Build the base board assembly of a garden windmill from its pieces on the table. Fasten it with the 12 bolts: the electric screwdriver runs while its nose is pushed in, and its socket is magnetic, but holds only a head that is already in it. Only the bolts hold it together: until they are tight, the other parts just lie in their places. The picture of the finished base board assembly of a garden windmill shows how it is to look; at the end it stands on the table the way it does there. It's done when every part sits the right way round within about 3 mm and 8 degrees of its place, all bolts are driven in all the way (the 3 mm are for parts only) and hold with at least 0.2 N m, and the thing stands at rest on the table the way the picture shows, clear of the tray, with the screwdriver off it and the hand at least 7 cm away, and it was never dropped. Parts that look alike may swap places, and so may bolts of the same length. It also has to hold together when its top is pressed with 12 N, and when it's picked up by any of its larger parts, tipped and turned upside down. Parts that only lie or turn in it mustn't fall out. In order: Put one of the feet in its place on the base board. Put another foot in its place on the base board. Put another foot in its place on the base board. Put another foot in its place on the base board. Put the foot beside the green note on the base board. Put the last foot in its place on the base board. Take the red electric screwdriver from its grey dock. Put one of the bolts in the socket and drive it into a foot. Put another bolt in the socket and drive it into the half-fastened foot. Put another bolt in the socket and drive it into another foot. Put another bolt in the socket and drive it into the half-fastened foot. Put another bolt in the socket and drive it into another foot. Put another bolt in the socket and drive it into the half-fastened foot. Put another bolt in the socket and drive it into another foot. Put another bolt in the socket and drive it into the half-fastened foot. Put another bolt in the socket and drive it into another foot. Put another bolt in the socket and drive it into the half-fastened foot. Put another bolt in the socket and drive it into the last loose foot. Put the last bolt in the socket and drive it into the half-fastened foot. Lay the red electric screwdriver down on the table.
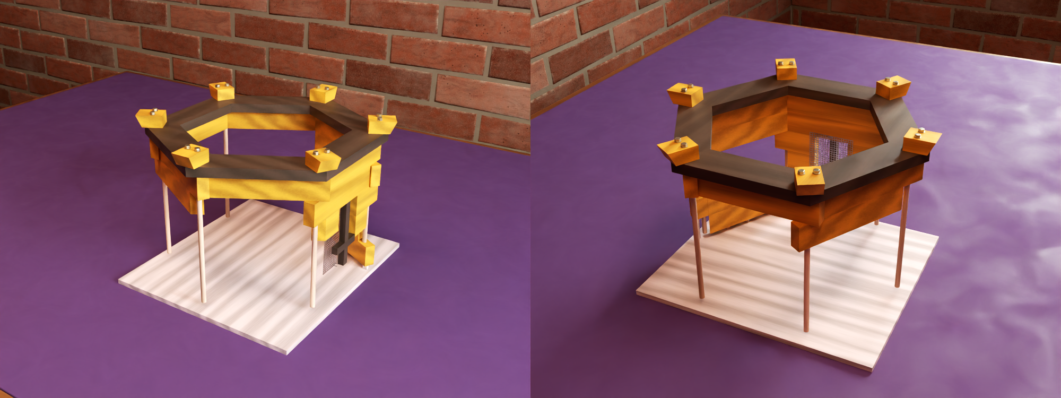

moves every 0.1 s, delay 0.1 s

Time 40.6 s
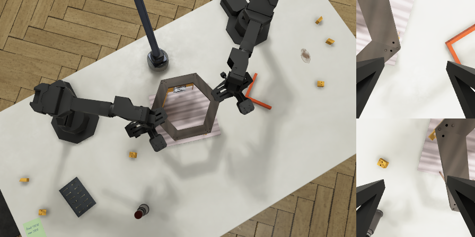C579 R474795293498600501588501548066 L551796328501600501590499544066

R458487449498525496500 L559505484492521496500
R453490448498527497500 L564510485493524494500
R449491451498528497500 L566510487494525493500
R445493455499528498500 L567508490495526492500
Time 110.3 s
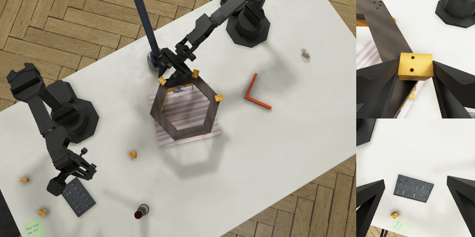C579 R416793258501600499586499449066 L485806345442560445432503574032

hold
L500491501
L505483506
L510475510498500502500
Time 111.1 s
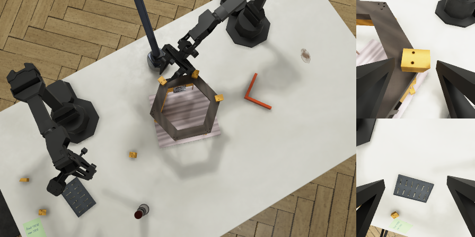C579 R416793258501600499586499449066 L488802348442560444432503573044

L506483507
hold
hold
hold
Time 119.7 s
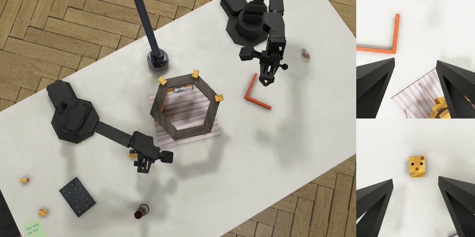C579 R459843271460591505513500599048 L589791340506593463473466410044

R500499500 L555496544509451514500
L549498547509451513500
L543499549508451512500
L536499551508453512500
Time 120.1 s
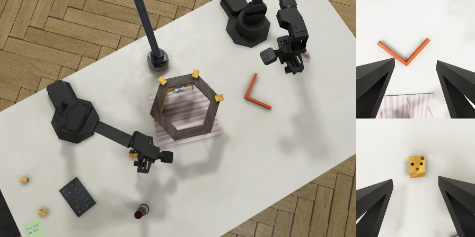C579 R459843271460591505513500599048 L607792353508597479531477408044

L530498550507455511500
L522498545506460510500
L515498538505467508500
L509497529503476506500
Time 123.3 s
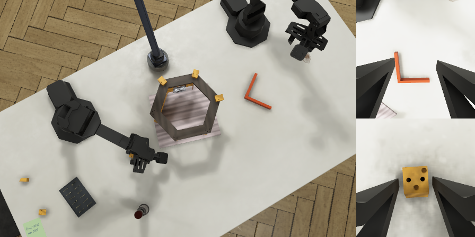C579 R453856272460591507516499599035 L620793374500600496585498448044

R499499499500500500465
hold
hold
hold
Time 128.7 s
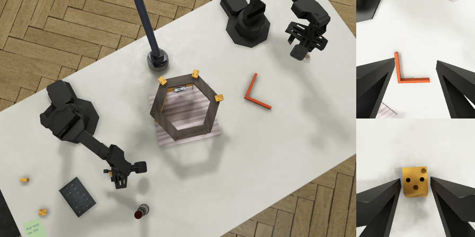C579 R431856253462592496488500599036 L620793374500600496585498448044

R503493500
R508484499499499498500
R513474499498499497500
R517467498
R517466498
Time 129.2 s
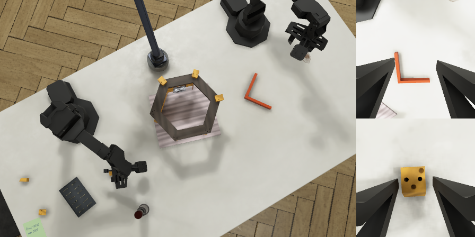C579 R432854253462592497488499599036 L620793374500600496585498448044

R514472498
R511478498
hold
hold
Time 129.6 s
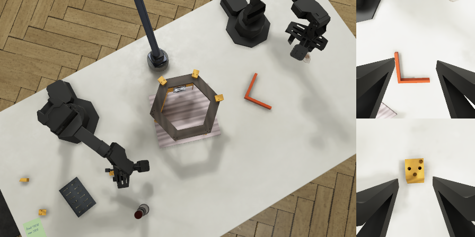C579 R435848254462593496488499599036 L620793374500600496585498448044

hold
hold
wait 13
R506487497
R508479498
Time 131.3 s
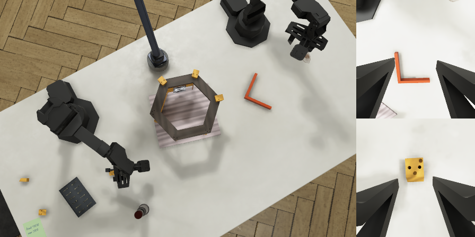C579 R435847254462593496488499599036 L620793374500600496585498448044

R512471498498499500500
R518473498498500510500
R520482498497500519512
R513500500497500523500
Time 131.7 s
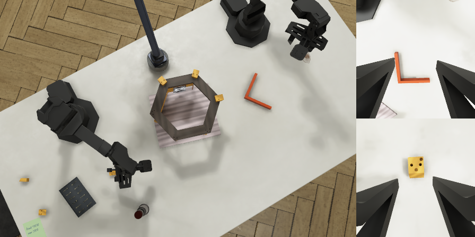C579 R438841253457590496488499599036 L620793374500600496585498448044

R504511500497500519500
R496515497498500511500
R494513494
R495507495
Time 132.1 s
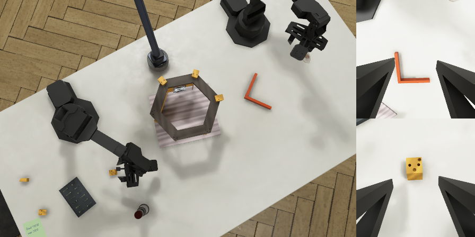C579 R439845254440580495488498599048 L620793374500600496585498448044

hold
R498501498
hold
hold
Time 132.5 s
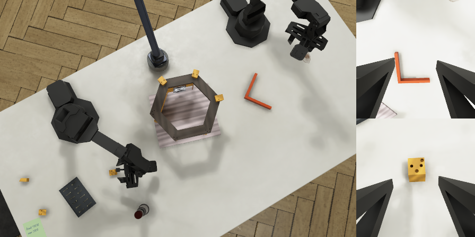C579 R438847253439579494488498599048 L620793374500600496585498448044

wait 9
R499499498
R495504498
R490511497499501500493
R485518497
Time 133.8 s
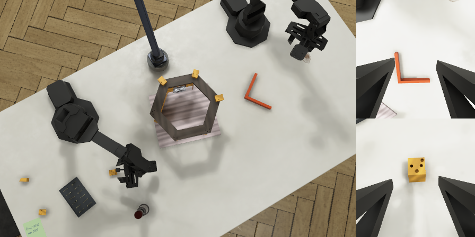C579 R437848253439579494488498599047 L620793374500600496585498448044

R482522497499501500492
R483520497
R486516498499500500500
R490510498
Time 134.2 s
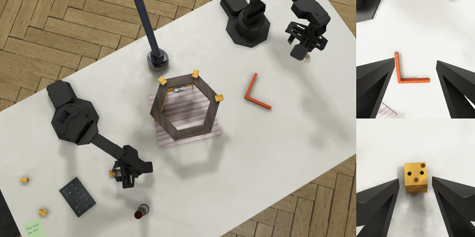C579 R432854253439579494489499599035 L620793374500600496585498448044

hold
hold
R498500499499500500465
hold
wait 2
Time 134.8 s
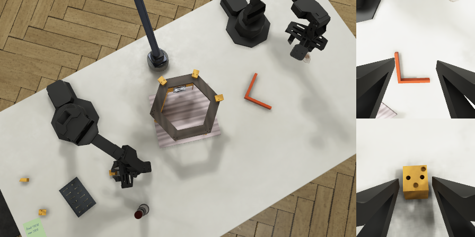C579 R431856253439579494488499599035 L620793374500600496585498448044

hold
hold
R498500497
hold
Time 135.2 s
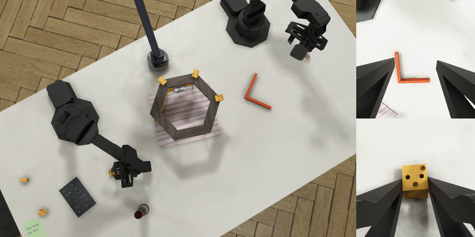C579 R431856253439579494488499599024 L620793374500600496585498448044

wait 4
R498499497
R499489496499501498500
R501476495498501497500
R502469495
R504466495
R506474496
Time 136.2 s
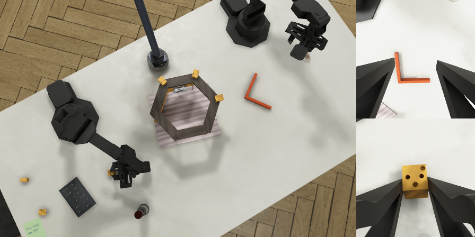C579 R430852253439579494488498599023 L620793374500600496585498448044

hold
R505487496
hold
R505490496
hold
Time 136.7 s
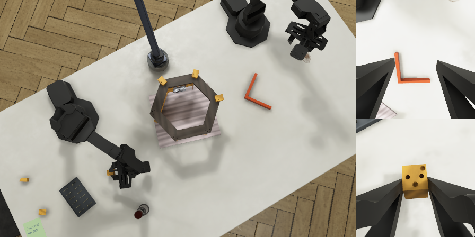C579 R431849253439579494489499599023 L620793374500600496585498448044

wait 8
R503485497501500496500
R499478499505500495500
R493478505516500491500
R487485512528501486500
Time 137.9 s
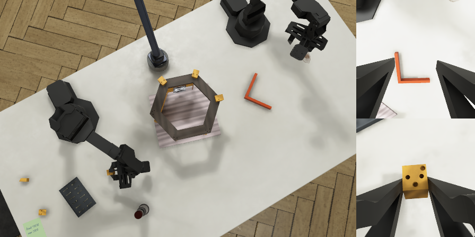C579 R430848253439579496488495599023 L620793374500600496585498448044

R486494517536500480500
R489500519538500473500
R494501520535500467500
R501499518532501462500
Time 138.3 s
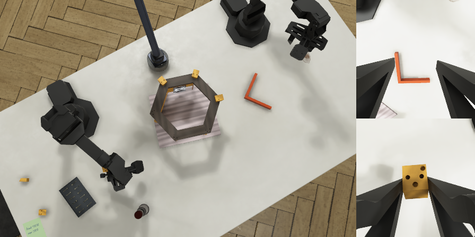C579 R426846258453585526482462591023 L620793374500600496585498448044

R506496512526501457500
R510493505520502453500
R514491497513504451500
R516489490507506450500
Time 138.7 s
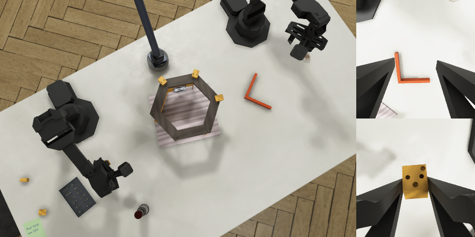C579 R426848263491583556458446573023 L620793374500600496585498448044

R515488483501508451500
R512490477496510453500
R508497475493511459500
R505505475491511467500
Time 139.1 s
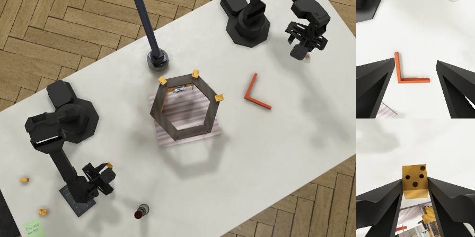C579 R430845259537572559438472573023 L620793374500600496585498448044

R503511481493509478500
R502514488495506488500
R502514495
R502511498
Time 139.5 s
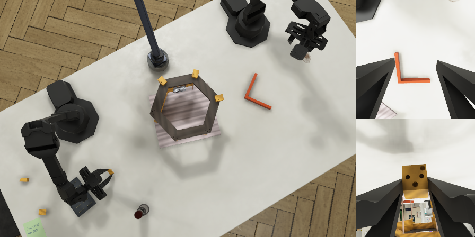C579 R431848252562561549440497580023 L620793374500600496585498448044

R502508498
R501506498500501499500
R501505499
R501502499
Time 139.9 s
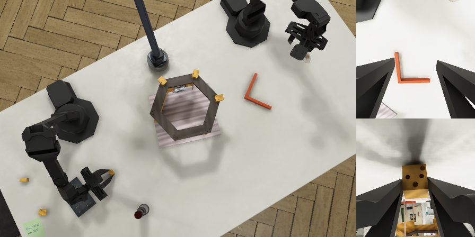C579 R431852252563561548441498581023 L620793374500600496585498448044

hold
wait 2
R501501499500501500514
R501501498500501500513
R500500498
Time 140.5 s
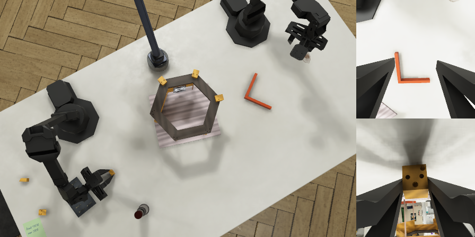C579 R431852252564560548441498581024 L620793374500600496585498448044

R500498498499500499500
hold
R497492494498500499500
R492483490497500499500
R488477486
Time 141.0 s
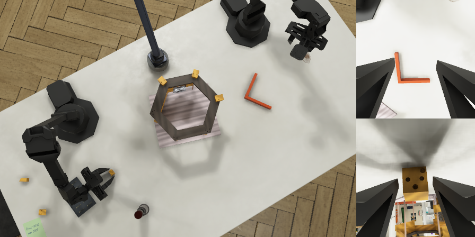C579 R431852252564560548441498581036 L620793374500600496585498448044

R485474482
R487477483
R490481486496500500500
R494484490
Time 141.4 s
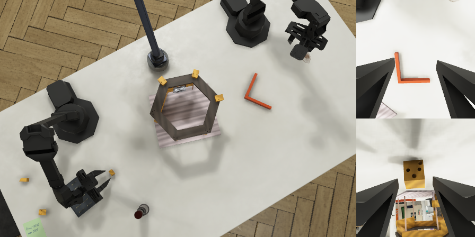C579 R427848249564560548441498581036 L620793374500600496585498448044

hold
hold
hold
hold
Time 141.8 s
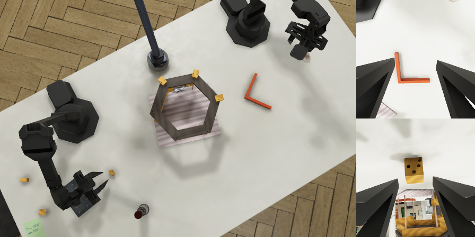C579 R426846248563561548441498580036 L620793374500600496585498448044

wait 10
R499487494497500500500
R497478496498498503500
R497473503501494511500
R500476516503488522500
R503483528504483532512
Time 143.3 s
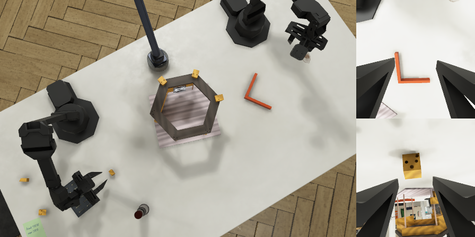C579 R425843248560562550440494580036 L620793374500600496585498448044

R504490533502481539500
R502493530497481543500
R500494524490483544500
R500494516483485543500
